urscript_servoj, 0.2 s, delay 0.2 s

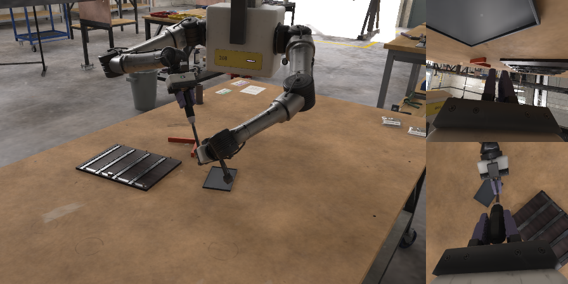R joints 70 40 -71 124 60 -69 32, 483 -58 242, 42 49 -77, 77 -64 1, 27. L joints 74 16 -98 55 136 -78 76, 562 35 78, -49 -58 -65, 76 -64 0, 10. Torso joints 306. Base. Camera 1660 472 705, -85 -31 -43, -35 94 2
servoj([1.2147, 0.6964, -1.2427, 2.1711, 1.0396, -1.2065, 0.5606]) # right
rq_move(182) # right
servoj([1.2991, 0.2862, -1.7187, 0.9552, 2.3721, -1.3532, 1.3181]) # left
rq_move(229) # left
set_torso([0.306])
set_base([0.000, 0.000, 0.0000])

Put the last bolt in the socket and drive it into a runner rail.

servoj([1.2184, 0.7030, -1.2416, 2.1612, 1.0559, -1.2061, 0.5450]) # right
rq_move(255) # right
servoj([1.3041, 0.3018, -1.7224, 0.9824, 2.3634, -1.3490, 1.3219]) # left
rq_move(228) # left
set_base([0.000, 0.000, 0.0002])
